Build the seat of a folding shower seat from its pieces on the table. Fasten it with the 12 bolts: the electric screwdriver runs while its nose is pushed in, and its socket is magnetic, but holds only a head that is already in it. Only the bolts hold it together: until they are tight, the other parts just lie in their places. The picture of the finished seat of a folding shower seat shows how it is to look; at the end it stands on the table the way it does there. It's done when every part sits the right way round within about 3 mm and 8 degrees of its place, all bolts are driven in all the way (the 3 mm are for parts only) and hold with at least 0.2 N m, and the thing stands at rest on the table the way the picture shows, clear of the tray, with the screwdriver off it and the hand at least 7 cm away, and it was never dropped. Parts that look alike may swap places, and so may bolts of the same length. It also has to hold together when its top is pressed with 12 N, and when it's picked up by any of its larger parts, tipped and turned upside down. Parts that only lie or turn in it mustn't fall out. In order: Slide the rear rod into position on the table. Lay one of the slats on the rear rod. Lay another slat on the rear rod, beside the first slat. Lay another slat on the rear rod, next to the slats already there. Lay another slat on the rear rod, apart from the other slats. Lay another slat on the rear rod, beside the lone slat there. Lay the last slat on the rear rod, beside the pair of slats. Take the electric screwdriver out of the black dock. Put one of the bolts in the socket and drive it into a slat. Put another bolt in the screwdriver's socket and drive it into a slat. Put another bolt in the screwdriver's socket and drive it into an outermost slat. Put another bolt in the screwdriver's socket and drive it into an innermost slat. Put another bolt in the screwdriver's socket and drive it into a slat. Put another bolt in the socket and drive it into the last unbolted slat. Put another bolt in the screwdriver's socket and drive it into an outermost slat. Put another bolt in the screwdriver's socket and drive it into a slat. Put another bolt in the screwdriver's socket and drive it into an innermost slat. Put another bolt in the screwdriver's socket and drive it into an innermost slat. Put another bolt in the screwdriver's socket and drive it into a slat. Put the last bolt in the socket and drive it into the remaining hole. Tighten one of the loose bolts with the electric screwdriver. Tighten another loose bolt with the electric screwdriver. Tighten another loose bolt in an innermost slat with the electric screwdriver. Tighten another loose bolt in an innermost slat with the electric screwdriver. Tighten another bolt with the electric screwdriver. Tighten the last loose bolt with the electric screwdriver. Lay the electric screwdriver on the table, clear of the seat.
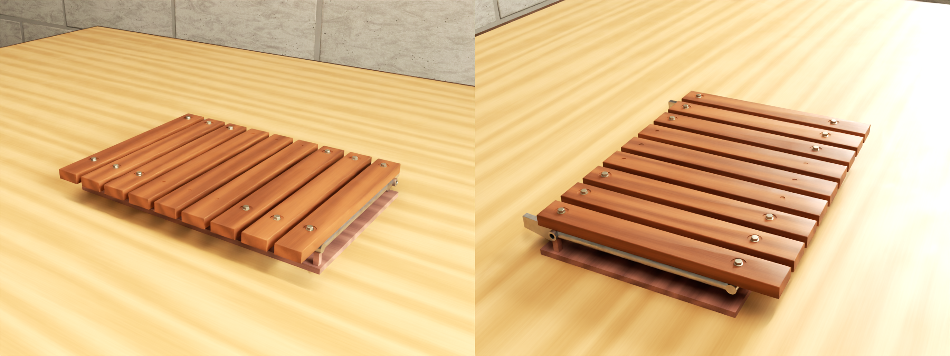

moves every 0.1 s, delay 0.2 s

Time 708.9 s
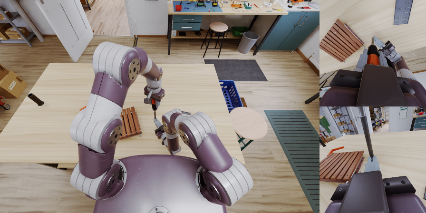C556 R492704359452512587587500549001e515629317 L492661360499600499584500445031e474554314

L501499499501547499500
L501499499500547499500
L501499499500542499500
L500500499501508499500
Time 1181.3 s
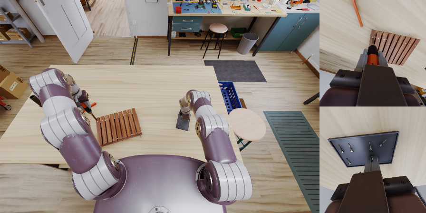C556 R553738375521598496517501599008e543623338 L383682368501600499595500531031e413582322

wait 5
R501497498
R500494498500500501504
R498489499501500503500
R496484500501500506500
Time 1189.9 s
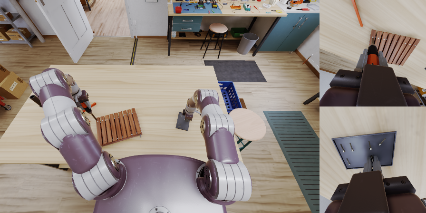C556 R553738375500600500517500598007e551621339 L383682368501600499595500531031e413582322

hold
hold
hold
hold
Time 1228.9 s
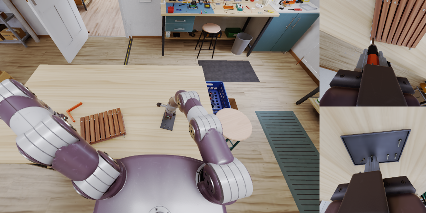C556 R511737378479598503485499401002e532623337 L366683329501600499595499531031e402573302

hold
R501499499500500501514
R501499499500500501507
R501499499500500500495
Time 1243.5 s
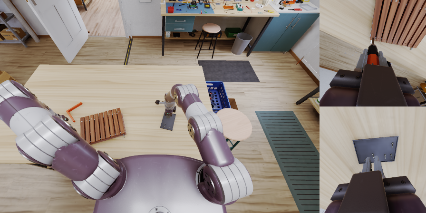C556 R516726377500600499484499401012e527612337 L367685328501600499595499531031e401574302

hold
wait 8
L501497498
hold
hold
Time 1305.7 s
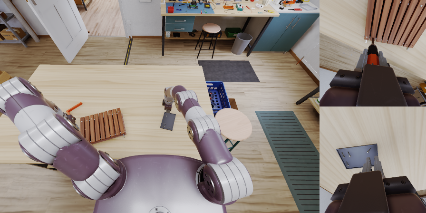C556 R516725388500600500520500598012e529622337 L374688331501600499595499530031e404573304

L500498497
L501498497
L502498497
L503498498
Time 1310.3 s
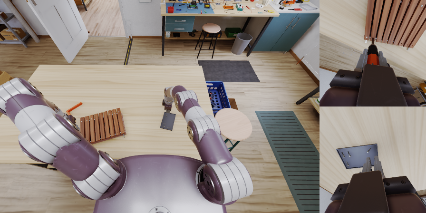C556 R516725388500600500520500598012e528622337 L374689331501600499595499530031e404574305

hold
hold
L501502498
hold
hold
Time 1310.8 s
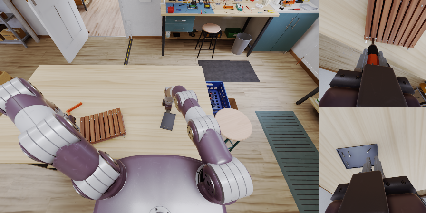C556 R516725388500600500520500598012e528622337 L374689331501600499595499530031e403574305

L501502499
hold
hold
hold
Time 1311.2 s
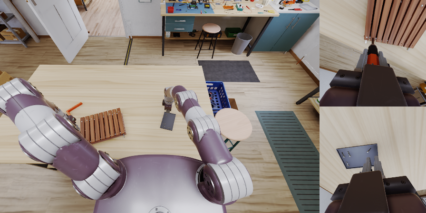C556 R516725388500600500520500598012e528622337 L374689331501600499595499531031e403575305

hold
hold
L501502498
hold
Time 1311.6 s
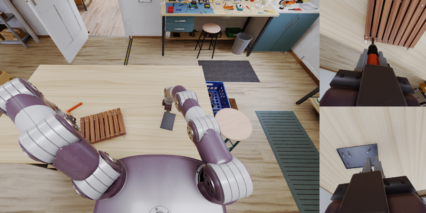C556 R516725388500600500520500598012e528622337 L374689331501600499595499530031e403575305

hold
L501502499
hold
hold
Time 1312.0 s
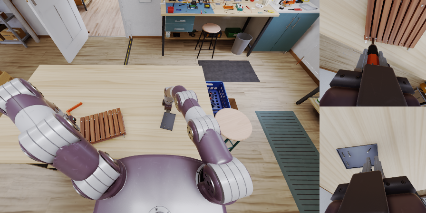C556 R516725388500600500520500598012e528622337 L374689331501600499595499530031e403575305

L501502499
hold
hold
hold
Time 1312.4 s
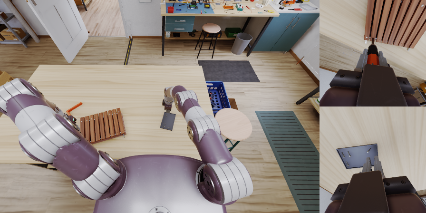C556 R516725388500600500520500598012e528622337 L374689331501600499595499531031e403575305

L501502498
hold
hold
L501502499
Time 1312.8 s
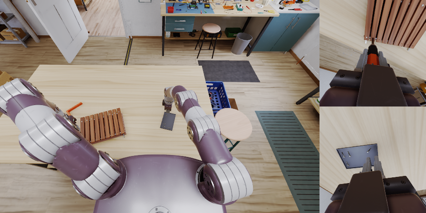C556 R516725388500600500520500598012e528622337 L374690331501600499595499530031e403575305

hold
hold
hold
hold
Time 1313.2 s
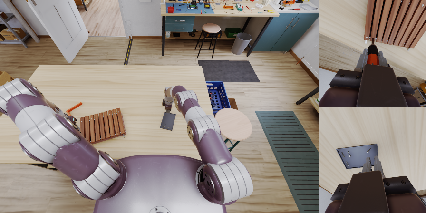C556 R516725388500600500520500598012e528622337 L374690331501600499595499531031e403575305

hold
hold
hold
hold
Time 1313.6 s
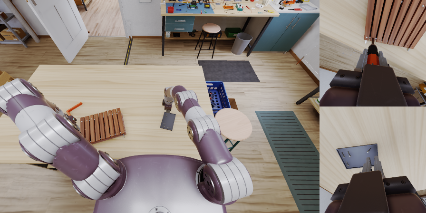C556 R516725388500600500520500598012e528622337 L374690331501600499595499531031e403575305

hold
hold
hold
L500502499
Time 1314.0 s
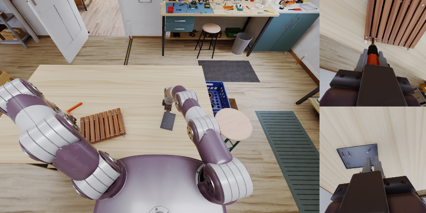C556 R516725388500600500520500598012e528622337 L374690331501600499595499530031e403575305

hold
hold
hold
hold
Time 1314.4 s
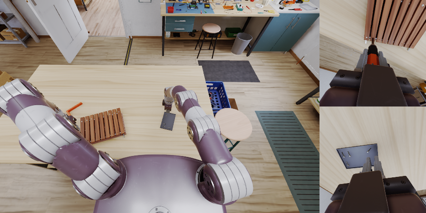C556 R516725388500600500520500598012e528622337 L374690331502600499595499530031e403575305

hold
hold
hold
hold
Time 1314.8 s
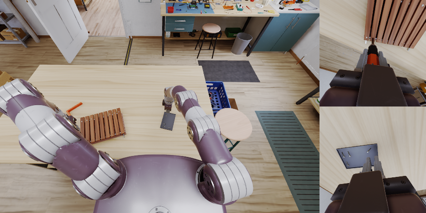C556 R516725388500600500520500598012e528622337 L374690331501600499595499530031e403575305

hold
hold
hold
hold
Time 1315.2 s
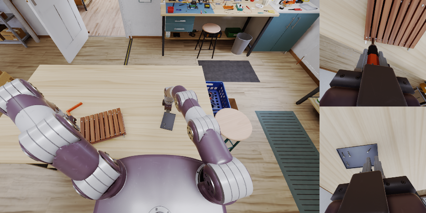C556 R516725388500600500520500598012e528622337 L374690331501600499595499530031e403575305

hold
hold
hold
hold
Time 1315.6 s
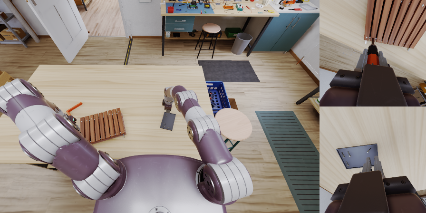C556 R516725388500600500520500598012e528622337 L374690331501600499595499530031e403576305

hold
hold
hold
hold
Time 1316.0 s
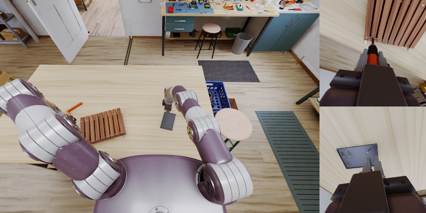C556 R516725388500600500520500598012e528622337 L374690331502600499595499530031e403575305

hold
L501501499
L501499499
L501497498
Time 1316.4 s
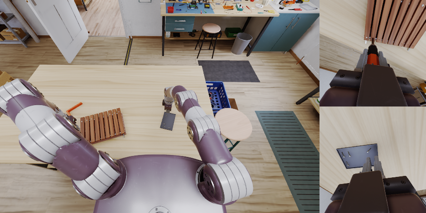C556 R516725388500600500520500598012e528622337 L374690331501600499595499530031e403575305

L501496498
L501495498
L501491498
L501486499
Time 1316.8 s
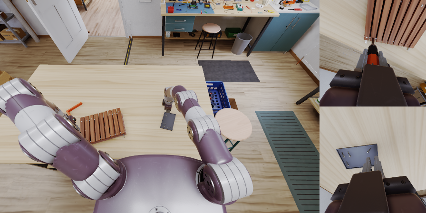C556 R516725388500600500520500598012e529622337 L374689330501600499595499530031e404574304

L502485499
L501487499
L501489500
hold
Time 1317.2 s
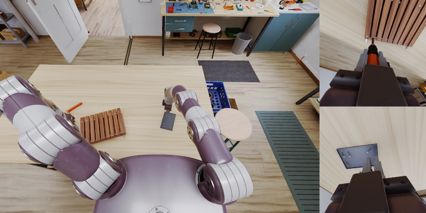C556 R516725388500600500520500598012e529622337 L374684330501600499595500530031e405571303

hold
hold
hold
hold
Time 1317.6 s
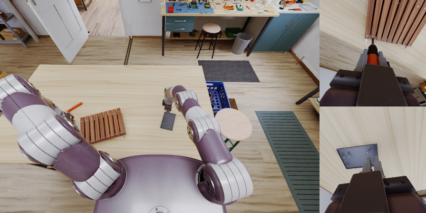C556 R516725388500600500520500598012e529622337 L374683331501600499595500530031e406570303

hold
hold
hold
hold
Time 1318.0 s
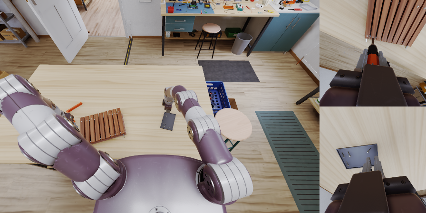C556 R516725388500600500520500598012e529622337 L374683331501600499595500530031e406570303

hold
hold
hold
hold
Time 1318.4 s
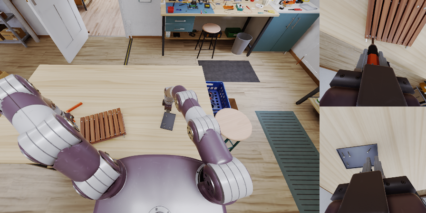C556 R516725388500600500520500598012e529622337 L374683331501600499595500530031e406570303

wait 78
R501499499500502500500
R500499498500505500500
R499500498500511500488
R499501498500517500500
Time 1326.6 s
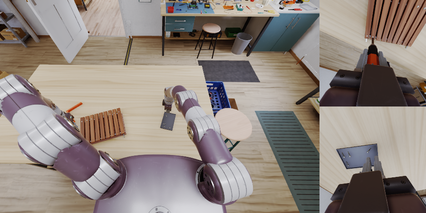C556 R516725388500600499522500598012e529622337 L374683331501600499595500530031e406570303

R498501498501523500500
R497501497501529500500
R497501497500532501500
R497501498500532501500
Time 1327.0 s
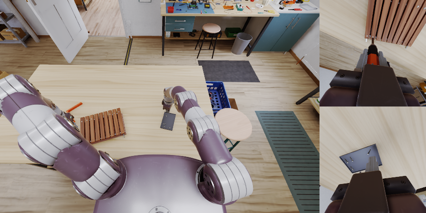C556 R515726387501600500545500589000e528622337 L374683331501600499595500530031e406570303

R497502498500532500500
R497502497500532500500
R497501497500533500500
R497501498500533500500
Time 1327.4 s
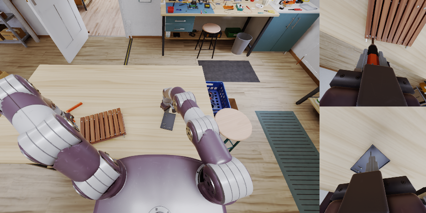C556 R513727387500600499586500552000e527624336 L374683331501600499595500530031e406570303

R497502498501532500500
R496501497501532501500
R496501497500533501500
R496501497500533500500
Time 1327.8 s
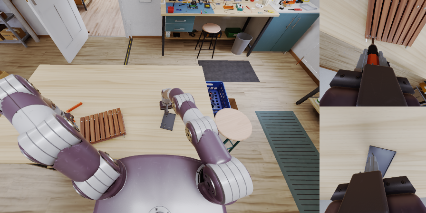C556 R511729386500600500600500503000e526625336 L374683331501600499595500530031e406570303

R497502497500531500500
R497504497500529500500
R498507498500525500500
R499509498501519501500
